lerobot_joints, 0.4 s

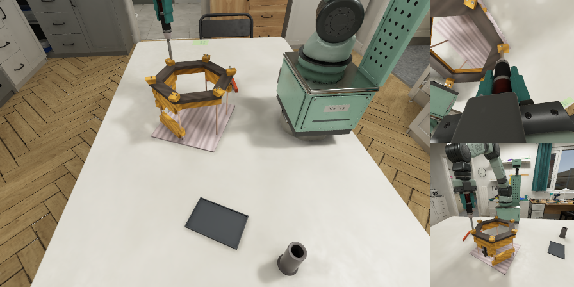R joints 22 31 10 85 -5 65 -56, 507 -167 350, 0 1 -100, 70 -71 0, 30. Camera 395 648 584, -4 -70 -72, -100 7 -1
{"j1.pos": 21.8, "j2.pos": 30.5, "j3.pos": 9.6, "j4.pos": 84.9, "j5.pos": -5.2, "j6.pos": 65.4, "j7.pos": -56.1, "grip.pos": 32}

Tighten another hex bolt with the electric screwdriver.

{"j1.pos": 21.8, "j2.pos": 30.6, "j3.pos": 9.6, "j4.pos": 85.7, "j5.pos": -5.2, "j6.pos": 64.1, "j7.pos": -56.1, "grip.pos": 0}
